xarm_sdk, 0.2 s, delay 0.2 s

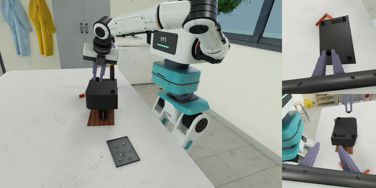R 332 -289 1035, 1 82 -57, 95 -19 -26, 62. L 491 -2 1002, -1 -52 -85, -95 27 -16, 17. Base. Camera 676 717 1257, -46 -79 -41, -88 48 6
right.set_servo_cartesian([331.9, -289.2, 1035.0, -155.2, -51.2, 58.9])
right.set_gripper_position(414)
left.set_servo_cartesian([490.9, -2.1, 1001.9, -169.6, -30.0, -111.3])
left.set_gripper_position(114)
base.move(0.0, 0.0, 0.0)

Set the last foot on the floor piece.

right.set_servo_cartesian([292.8, -384.5, 1039.3, -159.6, -33.2, 56.1])
left.set_servo_cartesian([528.5, 2.6, 979.1, -177.8, -4.9, -116.8])
left.set_gripper_position(2)
